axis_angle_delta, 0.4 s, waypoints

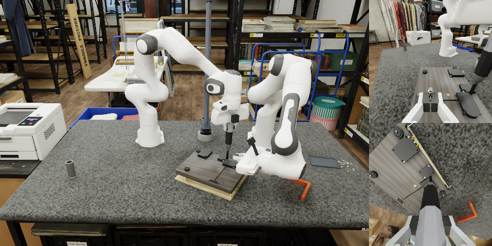R 350 100 259, 3 1 -100, -42 91 0, 32. L 533 114 202, -50 -86 -9, -86 50 0, 2. Camera 1585 -92 879, -90 -3 -44, -3 100 0

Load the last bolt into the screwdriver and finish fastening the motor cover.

right position: -0.1 -0.1 2.5; rotation: 0.98 0.15 -0.15 0.2; gripper: 2.2
left position: 0.1 0.0 0.1; rotation: 0.87 -0.49 0.00 2.0; gripper: 0.3
